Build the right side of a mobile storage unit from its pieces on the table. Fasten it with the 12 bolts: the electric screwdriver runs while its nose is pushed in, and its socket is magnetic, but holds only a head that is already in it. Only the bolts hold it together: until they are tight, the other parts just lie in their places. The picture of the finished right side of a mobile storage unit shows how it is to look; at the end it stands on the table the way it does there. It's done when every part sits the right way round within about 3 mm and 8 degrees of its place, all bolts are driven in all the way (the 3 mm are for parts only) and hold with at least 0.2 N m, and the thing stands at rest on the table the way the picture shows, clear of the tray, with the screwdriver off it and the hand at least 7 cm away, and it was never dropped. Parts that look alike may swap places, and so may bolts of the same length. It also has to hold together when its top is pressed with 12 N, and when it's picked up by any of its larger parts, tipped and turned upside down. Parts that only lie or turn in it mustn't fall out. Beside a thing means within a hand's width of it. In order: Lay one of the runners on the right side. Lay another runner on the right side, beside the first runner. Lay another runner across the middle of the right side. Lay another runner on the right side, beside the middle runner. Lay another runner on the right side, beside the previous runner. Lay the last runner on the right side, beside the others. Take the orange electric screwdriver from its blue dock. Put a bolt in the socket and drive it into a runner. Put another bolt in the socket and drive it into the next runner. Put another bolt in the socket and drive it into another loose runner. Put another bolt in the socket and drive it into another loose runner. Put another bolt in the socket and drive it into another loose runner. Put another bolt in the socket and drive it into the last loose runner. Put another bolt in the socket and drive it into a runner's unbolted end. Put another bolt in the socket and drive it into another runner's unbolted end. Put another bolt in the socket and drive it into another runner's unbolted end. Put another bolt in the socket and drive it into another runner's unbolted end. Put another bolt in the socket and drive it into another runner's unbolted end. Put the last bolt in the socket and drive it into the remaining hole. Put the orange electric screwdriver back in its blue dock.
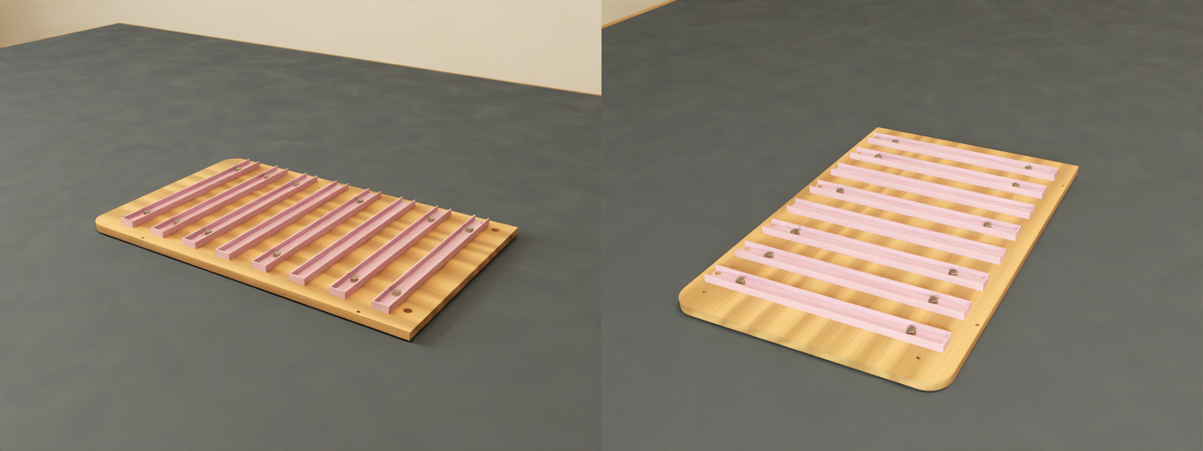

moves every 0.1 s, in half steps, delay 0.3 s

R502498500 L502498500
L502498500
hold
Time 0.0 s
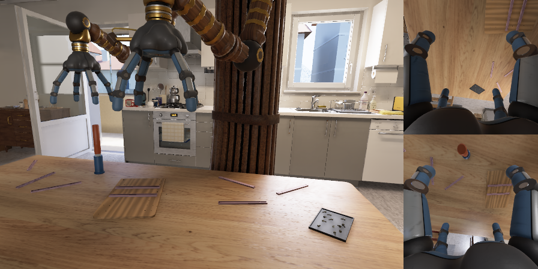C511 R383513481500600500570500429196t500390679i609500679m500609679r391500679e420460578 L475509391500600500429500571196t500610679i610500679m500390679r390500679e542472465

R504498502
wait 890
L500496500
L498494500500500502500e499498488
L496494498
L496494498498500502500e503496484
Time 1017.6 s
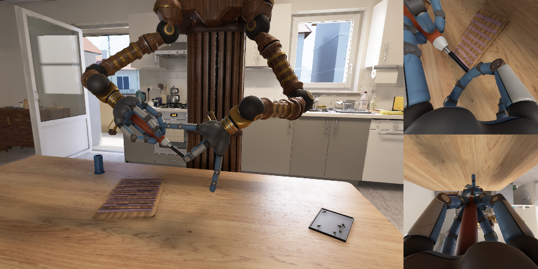C511 R461542445576561478560445558022t500480679i521501679m500522678r479501678e364484554 L486561440424564510517504599000t500507662i640500663m500492662r360500662e611514510

L498498504
L498496504
hold
L500498504
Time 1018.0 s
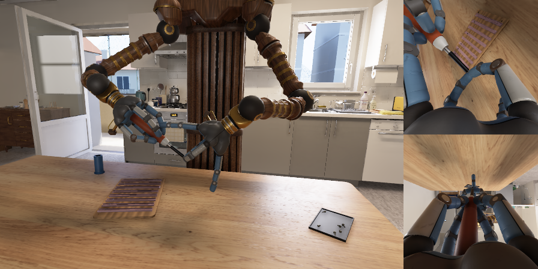C511 R461542445576561479560445558022t500480679i521501679m500522678r479501678e364484554 L486561440424564510517504599000t500507662i641500662m500492663r359500662e611514510

L504500502
L508504503
L510506501m501500500
L512508499
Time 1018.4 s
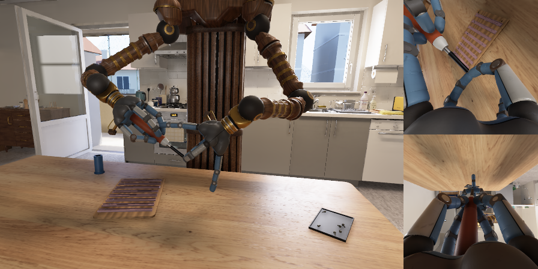C511 R461542445576561479560445558022t500480679i521501679m500522678r479501678e364484554 L486561440424564510517504599000t500507663i641500661m500492663r359500662e611514510

L514508499
L510506501m500501500
hold
L502500504
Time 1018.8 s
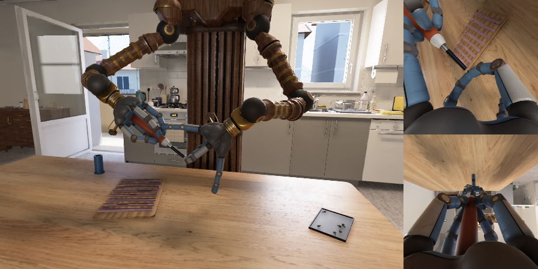C511 R462542445576561479560445558022t500480679i521501679m500522678r479501678e365485554 L489563440424564510517504599000t500507663i641500661m501492663r359500662e612515511

Lm500501499
L502498502
hold
hold
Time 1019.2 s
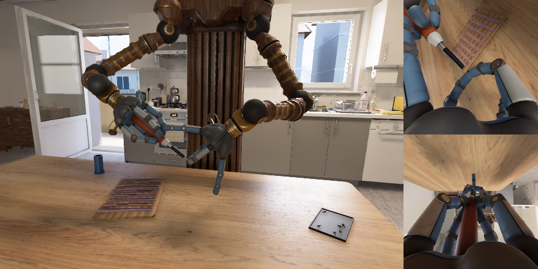C511 R462542445576561479560445558022t500480679i521501679m500522678r479501678e365485554 L489564440424564510517504599000t500508663i641500661m501492663r359500662e612515512

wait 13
L508502499
L514506497
L516508495
L514508495
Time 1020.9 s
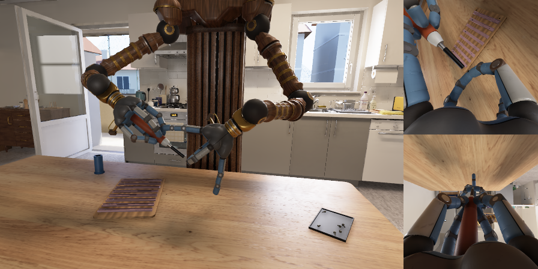C511 R462542445576561479560445558022t500480679i521501679m500522678r479501678e365485554 L490564439424564510517504599000t500508663i641500661m501492663r359500662e612515512

L510504497m499501500
hold
hold
hold
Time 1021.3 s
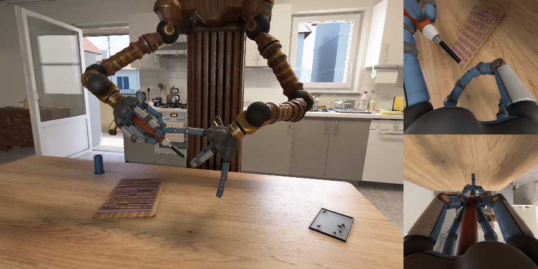C511 R462542445576561479560445558022t500480679i521501679m500522678r479501678e365485554 L492566438424564510517504599000t500508663i641500661m500492663r359500662e612515512

hold
hold
Lm500500499
hold
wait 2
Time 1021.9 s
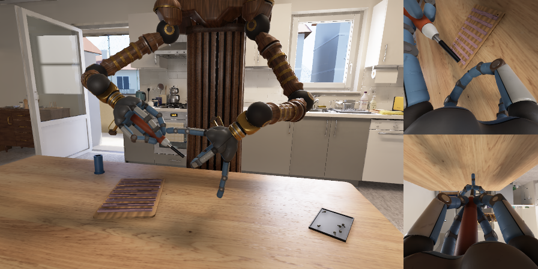C511 R462542445576561479560445558022t500480679i521501679m500522678r479501678e365485554 L492566438424564510517504599000t500508663i641500661m500493663r359500662e612515512

hold
hold
hold
Lm501501500
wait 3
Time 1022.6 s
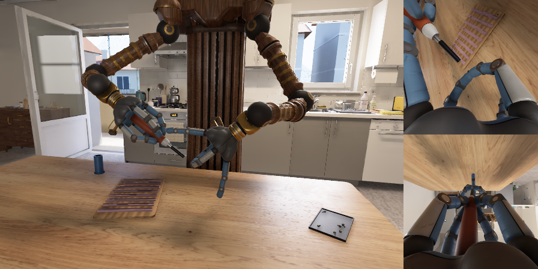C511 R462542445576561479560445558022t500480679i521501679m500522678r479501678e365485554 L492566438424564510517504599000t500507663i641500661m500492663r359500662e612515512

Lm500501499
hold
hold
hold
hold
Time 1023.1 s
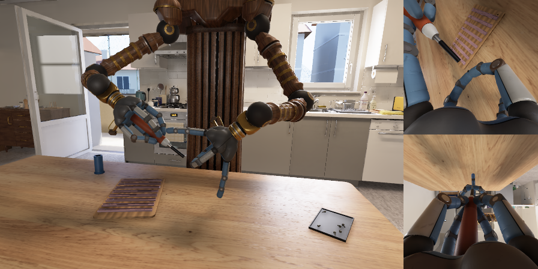C511 R462542445576561479560445558022t500480679i521501679m500522678r479501678e365485554 L492566438424564510517504599000t500508663i641500661m501492663r359500662e612515512

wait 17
Lm499501500
hold
hold
hold
hold
hold
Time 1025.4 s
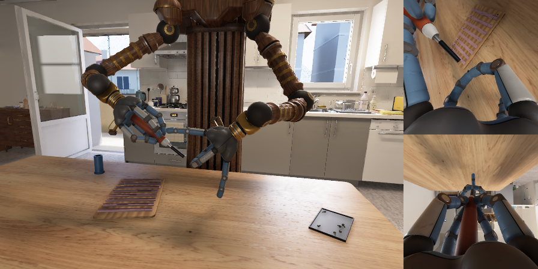C511 R462542445576561479560445558022t500480679i521501679m500522678r479501678e365485554 L492566438424564510517504599000t500508663i641500661m500493663r359500662e612515512

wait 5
Lm500501499
hold
hold
hold
hold
L500498502
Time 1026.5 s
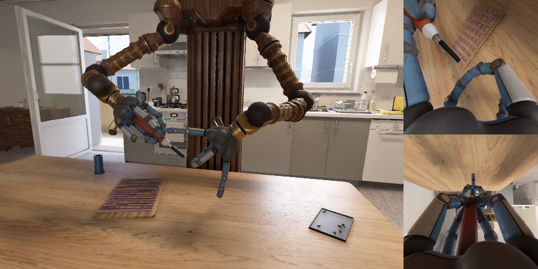C511 R462542445576561479560445558022t500480679i521501679m500522678r479501678e365485554 L492566438424564510517504599000t500508663i641500661m500493663r359500662e612515512

L496494504500502500500m501501499
L492490505
L485486507502502500500e496490480
L479482508502502500500
L483484509502502500500
L490488505
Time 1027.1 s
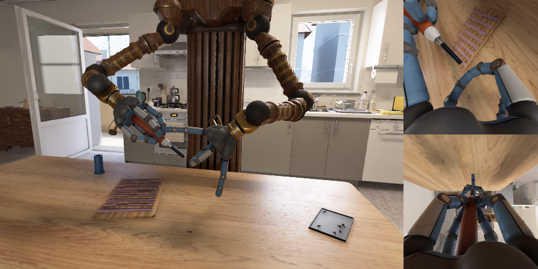C511 R462542445576561479560445558022t500480679i521501679m500522678r479501678e365485554 L489564439424564512518503598000t500508663i641500661m500493663r359500662e612514510

L494490503500502500500
hold
L498496502
L498496502
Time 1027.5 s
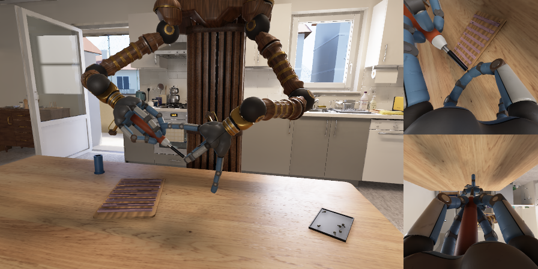C511 R462542445576561479560445558022t500480679i521501679m500522678r479501678e365485554 L487561440424564514520502598000t500508663i641500661m500493663r359500662e611513508

L498496502
L498496502
hold
Rm499461471 L500496504
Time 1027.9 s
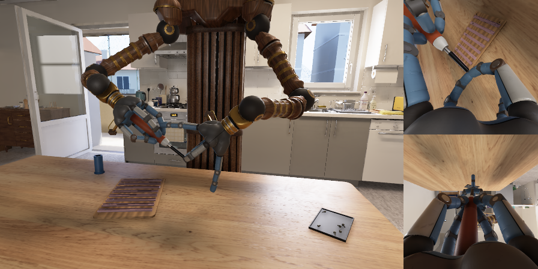C511 R461542445576561478560445558022t500480679i521501679m500522678r479501678e364484554 L486561440424564514520502598000t500508663i641500661m500493663r359500662e611513507

hold
L500498504
L498498504
L498498502
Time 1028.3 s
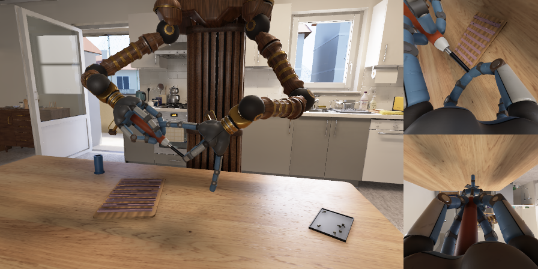C511 R461542445576561479560445558022t500480679i521501679m500522678r479501678e364484554 L486561440424564514520502598000t500508663i641500661m500492663r359500662e611513507

hold
hold
L504500502
L508504503
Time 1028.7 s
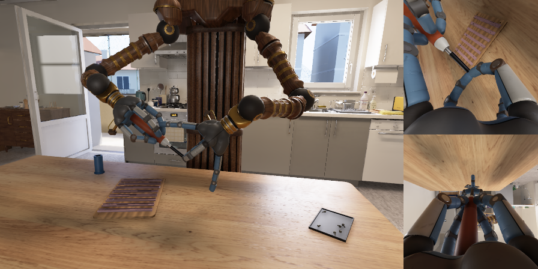C511 R461542445576561479560445558022t500480679i521501679m500522678r479501678e364484554 L486561440424564514520502598000t500508663i641500661m500492663r359500662e610513507

L512508501
L514510499
L512508499
Rm500461471 L510506501m499500500
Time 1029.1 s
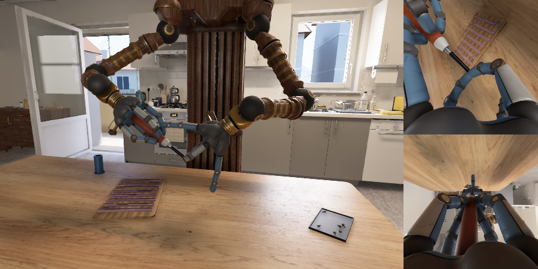C511 R462542445576561479560445558022t500480679i521501679m500522678r479501678e365484554 L487562440424564514520502598000t500508663i641500661m501492663r359500662e611513508

hold
hold
L502498502
hold
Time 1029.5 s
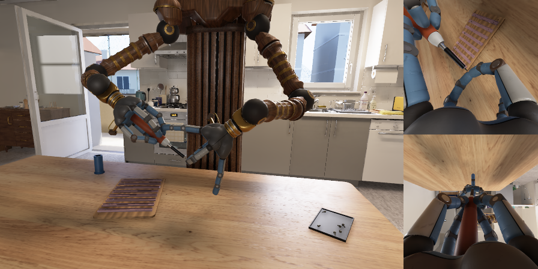C511 R462542445576561479560445558022t500480679i521501679m500522678r479501678e365485554 L489564440424564514520502598000t500507663i641500661m500493662r359500662e611514509

hold
hold
hold
hold
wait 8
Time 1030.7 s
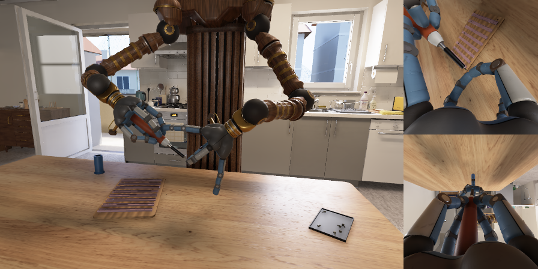C511 R462542445576561479560445558022t500480679i521501679m500522678r479501678e365485554 L489564440424564514520502598000t500507663i641500661m500493662r359500662e611514509

hold
hold
hold
hold
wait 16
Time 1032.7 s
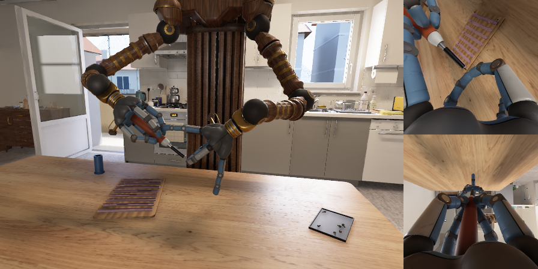C511 R462542445576561479560445558022t500480679i521501679m500522678r479501678e365485554 L489564440424564514520502598000t500507663i641500661m500493662r359500662e611514509

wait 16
Lt500501500i501500499r499500499
Lt500502500i503500498m500498500r497500498
Lt500504500i504500497m500496500r495500496
Lt500504500i504500497m500495500
hold
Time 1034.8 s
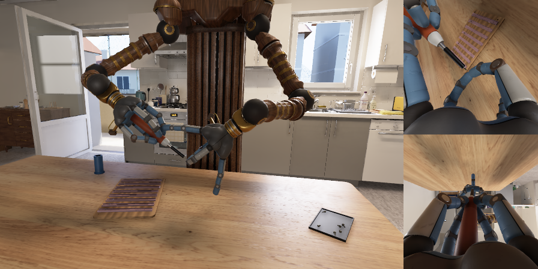C511 R462542445576561479560445558022t500480679i521501679m500522678r479501678e365485554 L489564440424564514520502598000t500508663i642500661m500492662r358500661e611514509

Lr498500498
hold
hold
hold
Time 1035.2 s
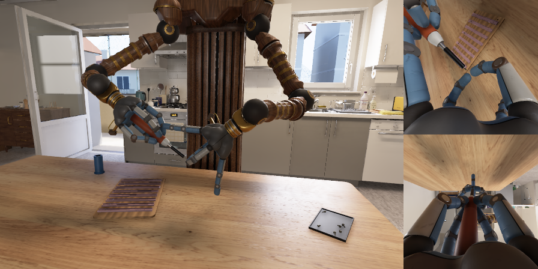C511 R462542445576561479560445558022t500480679i521501679m500522678r479501678e365485554 L489564440424564514520502598005t500512663i645500658m500488662r356500659e611514509

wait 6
R493494505500500502500 L508498501
R487490509500500504500 L518496498
R474498522501498514500 L535498493500498498500
R463510537502494524500e470452499 L551502488501498494500e524486496
R456518544501494532500 L568510482501496488500
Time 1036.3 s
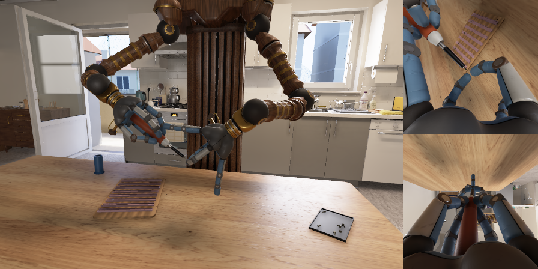C511 R460541446575562479561446558022t500480679i521501679m500522678r479501678e364484555 L491563439424564514520502598005t500512663i645500658m500487662r356500659e612514509

R456522548501492536500 L581518473502494480500
R455522550503492536500 L585522469500494478500
R454522548503492536500e477438488 L587524467500494476500e530468477
R452522548503492536500 L587524471502494476500
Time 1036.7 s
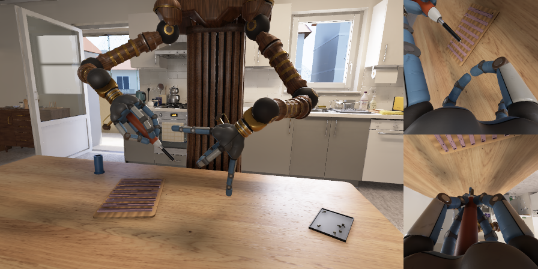C511 R450546455560578482569460561022t500480679i521501679m500522678r479501678e356472556 L505566435430570512516500599005t500512663i645500658m500487662r356500659e618510509

R452522548505490537500 L587522473502494476500
R452522548505490537500 L584522475500494476500e524470482
R451522550505490537500 L587524473500494476500
R451520550507490537500 L587526473500492476500
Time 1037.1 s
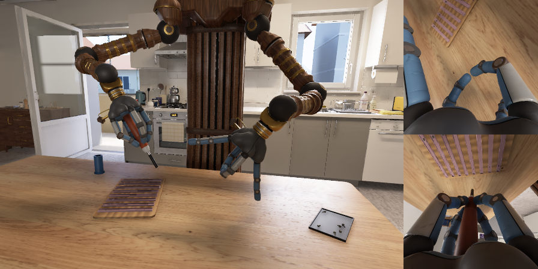C511 R440552464541590486574477564022t500480679i521501679m500522678r479501678e352460555 L522571428441580510512497599005t500512663i645500658m500487662r356500659e625505507

R453520550507490535500 L585526471498492476500e514472481
R456522548507490535500 L583524469498492476500
R458524544505492533500 L581522469498492478500
R473522530504494520500 L583526473498492478500e508478481
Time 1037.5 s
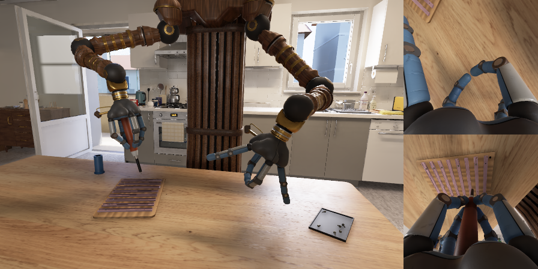C511 R428558475516598491573495569022t500480679i521501679m500522678r479501678e350451552 L542578422456589507505495600005t500512663i645500658m500487662r356500659e630499504

R491518513503498508500 L586526475498492476500
R500510504 L586526475498492476500
L585526473498492476500e502482480
R502498502 L582524475498492478500
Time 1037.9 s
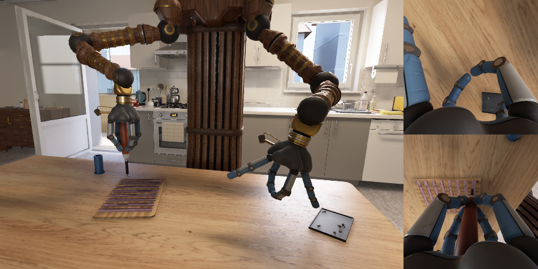C511 R419564482497600494569506572022t500480679i521501679m500522678r479501678e351449549 L564585415473596504498495600005t500512663i645500658m500487662r356500659e633494501

L580524475496492478500
L568520480496494480500e494484479
L554516485497494484500
L539510487499496488500
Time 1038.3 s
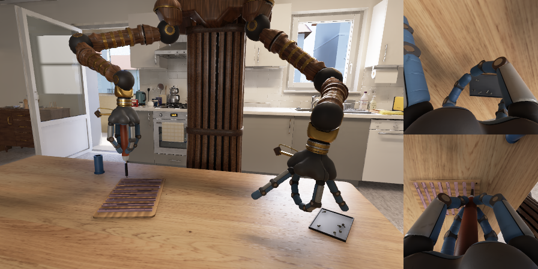C511 R420564482497600495569506572022t500480679i521501679m500522678r479501678e351450549 L583591408490599501491498600005t500512663i645500658m500487662r356500659e633491499

L525506494499498492500
L512502497
hold
hold
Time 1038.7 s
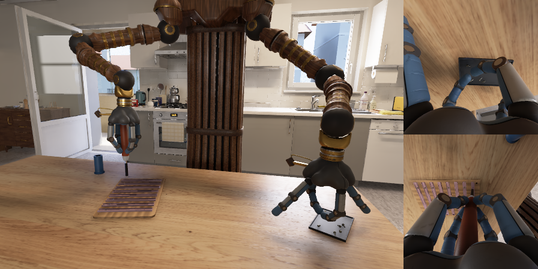C511 R420564482497600495569506572022t500480679i521501679m500522678r479501678e351450549 L593594405499600501488499599005t500512663i645500658m500487663r356500659e633489496

hold
hold
hold
hold
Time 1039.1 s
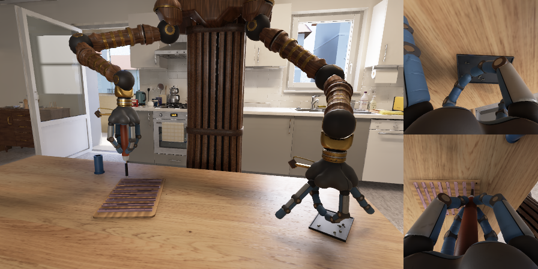C511 R420564482497600495569506572022t500480679i521501679m500522678r479501678e351450549 L593594405499600500488500599005t500512663i645500658m500487663r356500659e633489496

hold
hold
hold
hold
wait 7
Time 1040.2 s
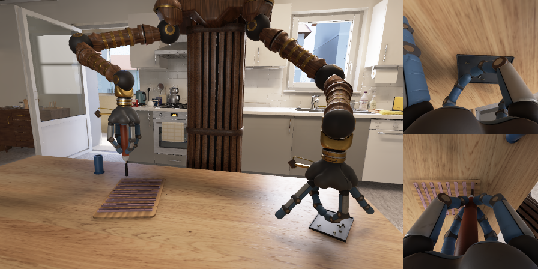C511 R420564482497600495569506572022t500480679i521501679m500522678r479501678e351450549 L593594405499600500488500599005t500512663i645500658m500487663r356500659e633489496

hold
hold
hold
hold
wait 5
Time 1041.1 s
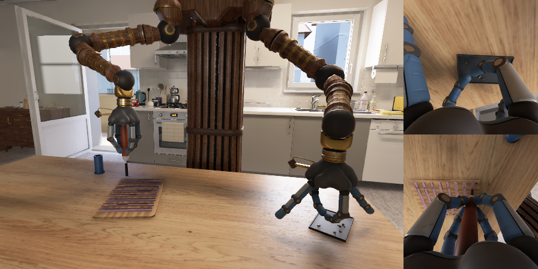C511 R420564482497600495569506572022t500480679i521501679m500522678r479501678e351450549 L593594405499600500488500599005t500512663i645500658m500487663r356500659e633489496

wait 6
Rm501461471
hold
hold
hold
hold
hold
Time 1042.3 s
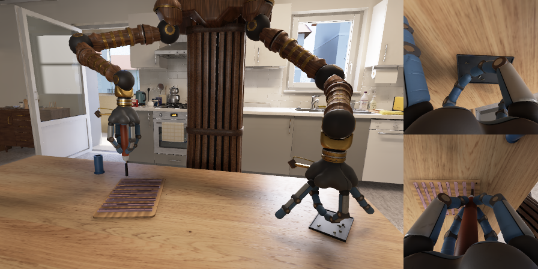C511 R420564482497600495569506572022t500480679i521501679m500522678r479501678e351450549 L593594405499600500488500599005t500512663i645500658m500487663r356500659e633489496

hold
hold
hold
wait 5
Rr538500472
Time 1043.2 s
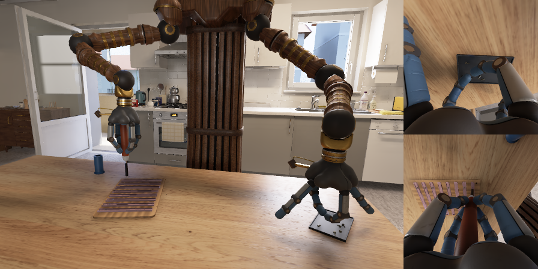C511 R420564482497600495569506572022t500480679i521501679m500522678r479501678e351450549 L593594405499600500488500599005t500512663i645500658m500487663r356500659e633489496

Rm500461471
hold
Rt500530480
hold
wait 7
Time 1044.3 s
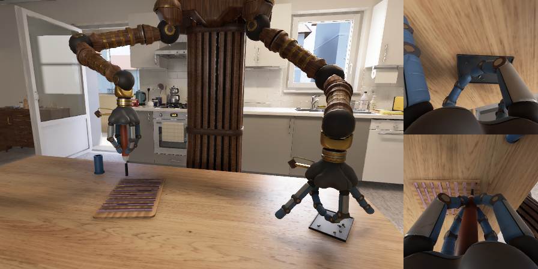C511 R420564482497600495569506572022t500480679i521501679m500522678r479501678e351450549 L593594405499600500488500599005t500512663i645500658m500487663r356500659e633489496

hold
hold
hold
hold
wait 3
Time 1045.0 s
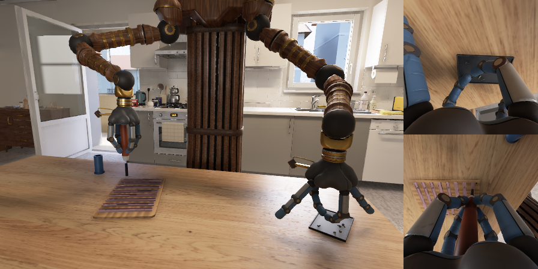C511 R420564482497600495569506572022t500480679i521501679m500522678r479501678e351450549 L593594405499600500488500599005t500512663i645500658m500487663r356500659e633489496

hold
hold
hold
hold
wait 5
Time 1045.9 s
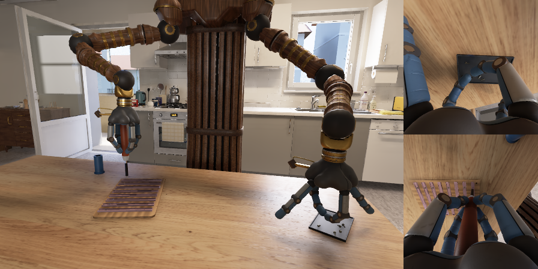C511 R420564482497600495569506572022t500480679i521501679m500522678r479501678e351450549 L593594405499600500488500599005t500512663i645500658m500487663r356500659e633489496

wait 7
Ri458501468
hold
hold
hold
Ri458500468
hold
hold
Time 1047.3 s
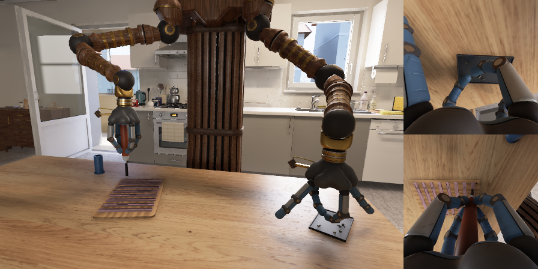C511 R420564482497600495569506572022t500480679i521501679m500522678r479501678e351450549 L593594405499600500488500599005t500512663i645500658m500487663r356500659e633489496

hold
hold
hold
hold
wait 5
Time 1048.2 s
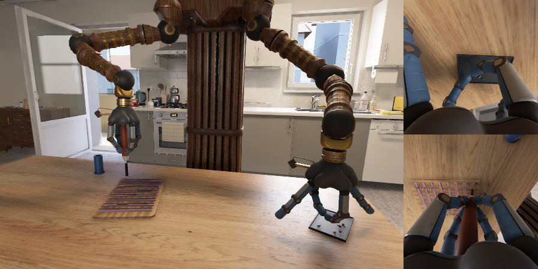C511 R420564482497600495569506572022t500480679i521501679m500522678r479501678e351450549 L593594405499600500488500599005t500512663i645500658m500487663r356500659e633489496

R500502504 L496506504500498502500
R498508504 L490516503499496506500
R498512504 L486524503497496510500
R498512504 L486530503497498510500
R500508504 L490526505497498506500
R500504502 L496518504
